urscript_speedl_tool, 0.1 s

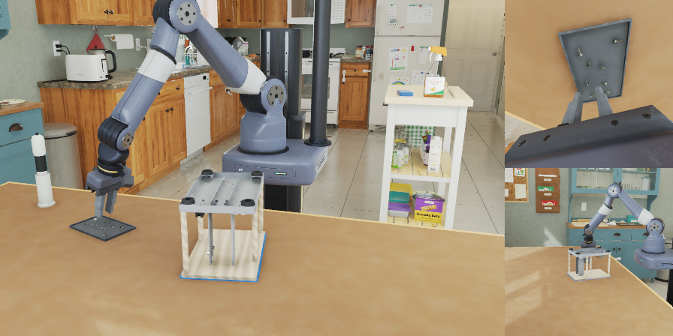R -393 447 1147, -27 95 16, -49 0 -87, 26. Base. Camera 484, 0 28 96, 100 0 0

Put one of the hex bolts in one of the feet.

speedl(in_tool([0.014, 0.000, 0.052, 0.00, 0.00, 0.00]), a=5)
rq_move(228)
set_base([0.000, 0.000, 0.00])
